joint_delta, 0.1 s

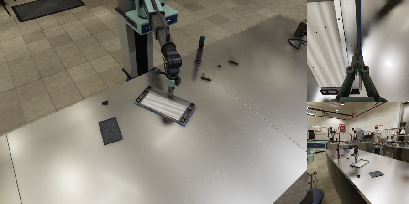R joints 22 86 129 129 0 -85 132, 716 -275 793, 1 -1 -100, -43 91 -2, 0. Torso joints 580. Base. Camera 1354 -819 1647, -56 37 -74, 56 83 -1

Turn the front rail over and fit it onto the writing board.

R500496500500500505500500
